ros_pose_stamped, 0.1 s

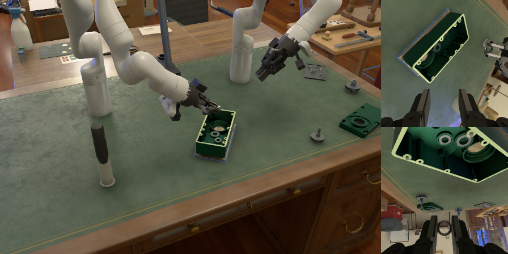R 469 -29 187, -4 77 -63, -100 2 9, 16. L 412 196 233, 0 -73 -69, 29 -66 69, 33. Camera 1319 -482 829, -73 32 -60, 40 91 0
right_pose: {position: {x: 0.4691, y: -0.0291, z: 0.1866}, orientation: {x: -0.618, y: 0.659, z: 0.327, w: 0.277}}
right_gripper: {position: 0.0161}
left_pose: {position: {x: 0.4125, y: 0.1958, z: 0.2331}, orientation: {x: 0.909, y: 0.135, z: -0.059, w: 0.391}}
left_gripper: {position: 0.0328}

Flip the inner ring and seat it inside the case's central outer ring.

right_pose: {position: {x: 0.4535, y: -0.0003, z: 0.1952}, orientation: {x: -0.603, y: 0.630, z: 0.362, w: 0.330}}
right_gripper: {position: 0.0000}
left_pose: {position: {x: 0.4159, y: 0.1899, z: 0.2337}, orientation: {x: 0.882, y: 0.093, z: -0.047, w: 0.459}}
